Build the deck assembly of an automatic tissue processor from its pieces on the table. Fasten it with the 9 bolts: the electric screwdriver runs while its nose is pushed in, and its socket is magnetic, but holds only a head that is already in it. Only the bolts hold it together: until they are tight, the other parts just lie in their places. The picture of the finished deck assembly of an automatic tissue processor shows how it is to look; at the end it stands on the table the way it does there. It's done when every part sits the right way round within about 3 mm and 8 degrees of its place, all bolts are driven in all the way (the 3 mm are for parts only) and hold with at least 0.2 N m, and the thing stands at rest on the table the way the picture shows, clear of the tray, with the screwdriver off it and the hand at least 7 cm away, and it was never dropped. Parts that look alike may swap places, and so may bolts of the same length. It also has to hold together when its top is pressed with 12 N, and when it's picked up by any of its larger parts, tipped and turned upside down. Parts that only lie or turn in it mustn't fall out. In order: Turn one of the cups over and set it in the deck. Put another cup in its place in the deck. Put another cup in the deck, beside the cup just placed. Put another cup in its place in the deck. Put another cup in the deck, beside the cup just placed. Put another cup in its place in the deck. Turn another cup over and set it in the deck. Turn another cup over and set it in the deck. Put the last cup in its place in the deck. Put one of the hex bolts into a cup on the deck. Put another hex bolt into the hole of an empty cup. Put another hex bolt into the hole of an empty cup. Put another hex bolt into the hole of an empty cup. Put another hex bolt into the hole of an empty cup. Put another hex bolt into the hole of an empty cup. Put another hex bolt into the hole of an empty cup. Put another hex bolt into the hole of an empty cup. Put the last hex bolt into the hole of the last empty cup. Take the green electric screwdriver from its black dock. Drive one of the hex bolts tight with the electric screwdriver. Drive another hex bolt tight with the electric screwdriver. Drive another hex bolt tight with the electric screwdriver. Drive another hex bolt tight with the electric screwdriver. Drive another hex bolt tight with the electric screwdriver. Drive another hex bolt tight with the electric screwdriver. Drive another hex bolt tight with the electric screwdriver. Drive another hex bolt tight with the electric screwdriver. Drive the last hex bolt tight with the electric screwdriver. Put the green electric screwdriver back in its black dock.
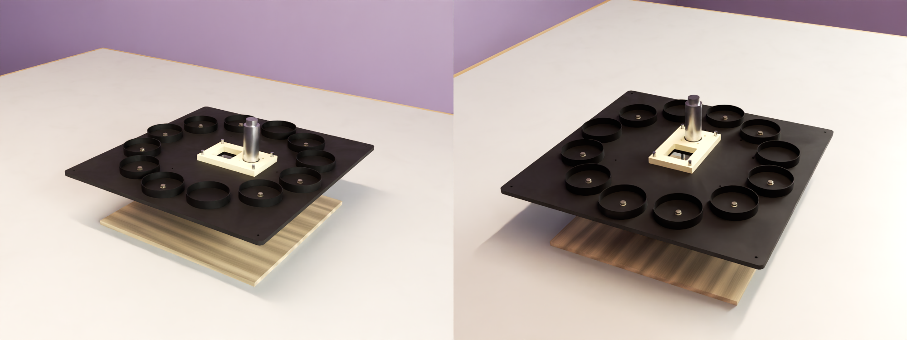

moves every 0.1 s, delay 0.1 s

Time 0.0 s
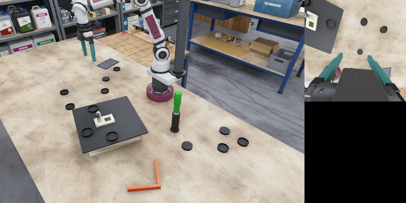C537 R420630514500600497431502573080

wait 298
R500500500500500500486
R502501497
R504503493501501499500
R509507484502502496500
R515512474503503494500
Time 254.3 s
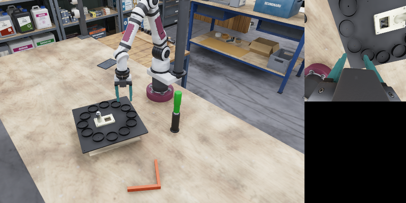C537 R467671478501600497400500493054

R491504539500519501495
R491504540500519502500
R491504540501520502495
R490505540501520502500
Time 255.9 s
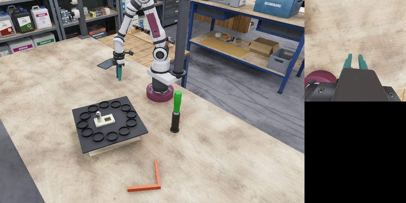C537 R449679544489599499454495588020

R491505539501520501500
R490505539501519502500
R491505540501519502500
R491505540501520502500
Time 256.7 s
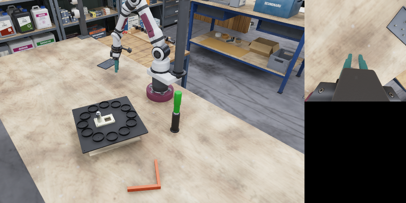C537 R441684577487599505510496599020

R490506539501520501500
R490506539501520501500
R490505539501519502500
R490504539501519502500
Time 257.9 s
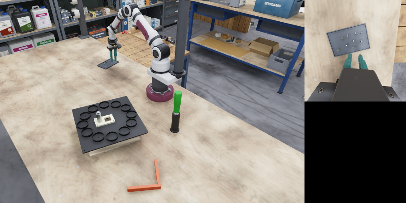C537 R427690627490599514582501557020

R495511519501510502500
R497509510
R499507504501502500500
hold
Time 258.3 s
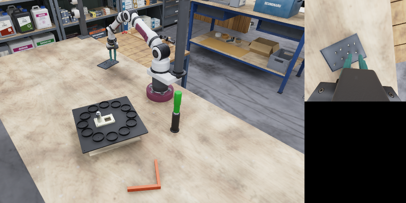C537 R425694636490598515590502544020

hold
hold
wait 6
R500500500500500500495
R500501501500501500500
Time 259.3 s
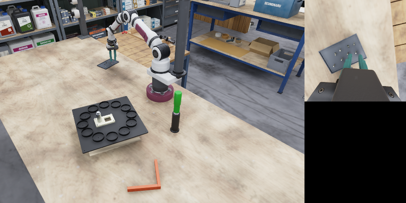C537 R425695636491598516590502543020

R500504501500502501500
R500506501500503501500
R500507501500504500496
R500507501
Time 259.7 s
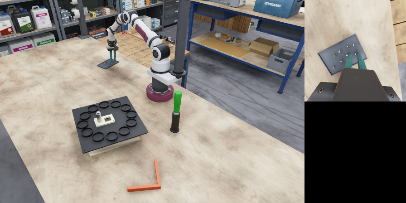C537 R425697637491598516592502540011

R500506501
R500504501
R500503500
R500502500
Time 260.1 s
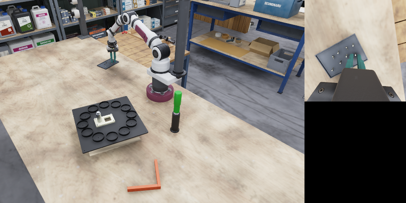C537 R425699637491598517592502538011

hold
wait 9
R501502499
hold
R501502499500500500497
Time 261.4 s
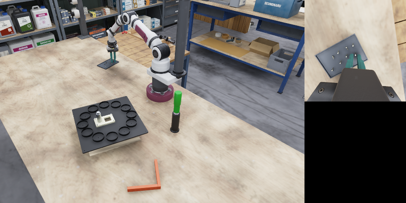C537 R425699637491598517592502538011

hold
R500502499500500500497
R500502499500500500497
hold
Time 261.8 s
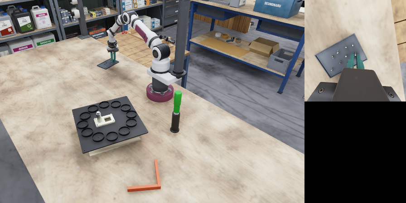C537 R425699637491598517592502538007

hold
hold
R500502499
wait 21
R500501500
R500500499
R500495497499500500500
R501490494499500499500
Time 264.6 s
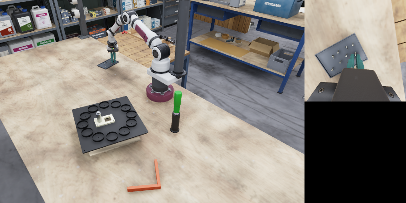C537 R425699637491598517592502538006

R505488483497498497500
R508488470495497496500
R510489459493496494500
R511490453491495492500
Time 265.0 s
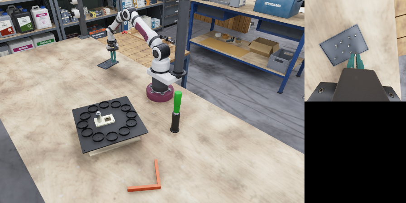C537 R428694627495599512591500541006

R512491450490495492500
R513492450490495492500
R513492449490495492500
R513492449490495491500
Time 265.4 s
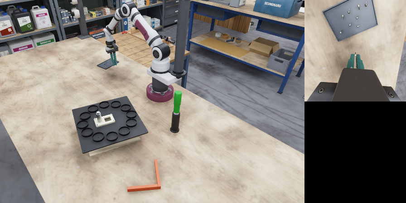C537 R433690606506600499587495548006

R514492448490494491500
R514491448490495492500
R512490448490495492500
R511490447490495491500
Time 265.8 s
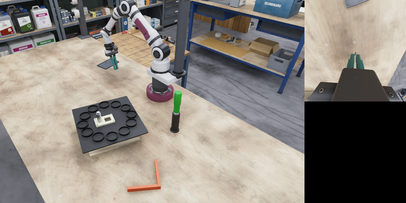C537 R439686584518598488583492556006

R512490447490495491500
R512490447490495492500
R512491448490495492500
R512491448490495492500
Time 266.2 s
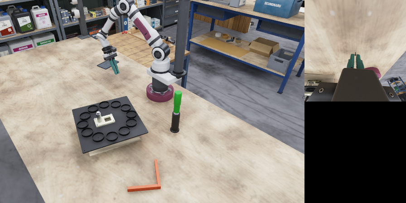C537 R444682561531593478577490563006

R511491448490495492500
R511491448490495491500
R511491449490495492500
R512491449490495492500
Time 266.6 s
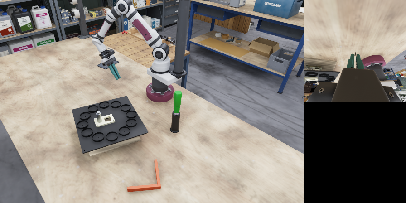C537 R450678539544585470570489571006

R512491449490495492500
R512490449490496492500
R514490450490496492500
R515490450490495492500
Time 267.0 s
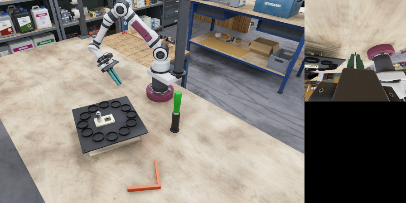C537 R455674518555575463563491577006

R514491448489495492500
R513492447490496492500
R513493446490496491500
R512493447490496492500
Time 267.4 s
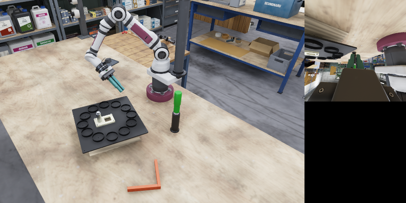C537 R461671495567562460556494583006

R511495449490496492500
R510499452491496492500
R508506461492497494500
R506513473494498496500
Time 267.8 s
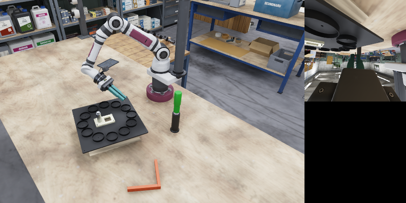C537 R466670474577549458548499588006

R503512485
R501508494
R500505498499501500500
hold
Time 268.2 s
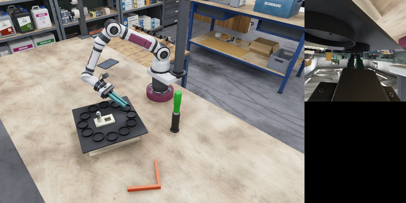C537 R468674469579545458547501588006

hold
hold
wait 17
R500500501500500498500
R501501501500500495500
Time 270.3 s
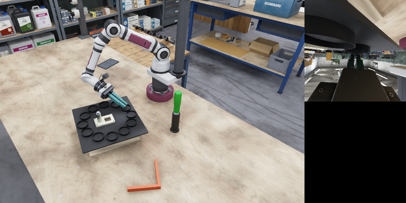C537 R468674469578545457548501588006

hold
R500502501
R500502500
hold
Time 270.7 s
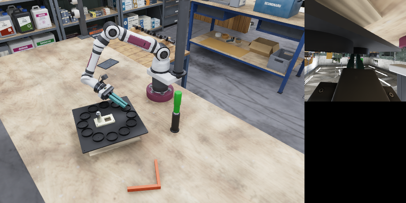C537 R468675469580541457548499588006

R500501500
hold
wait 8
R500500500501500498500
R500500500501500497500
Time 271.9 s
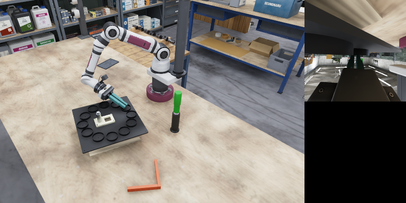C537 R468675469580541457548499588006

hold
hold
R500501500
hold
R500501500
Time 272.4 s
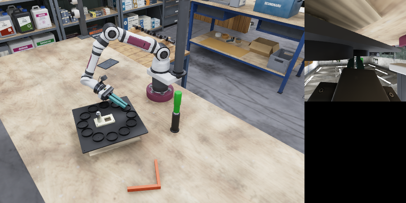C537 R468676469581540457548497588006

R500501500
R500501500501500500500
hold
R500501500
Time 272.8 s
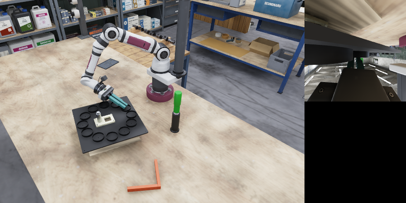C537 R468676469581540458548496588006

R500502500
R500502500
R500502500
hold
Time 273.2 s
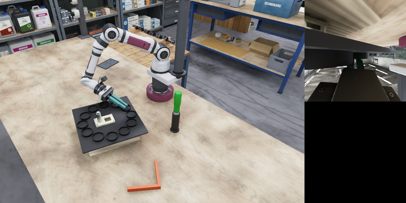C537 R468677469581540458548496588006

hold
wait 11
R500501500501500500506
R500500500
R500500500500500500500
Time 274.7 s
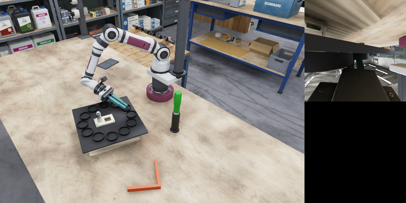C537 R468677469581540458548496588007

hold
hold
hold
hold
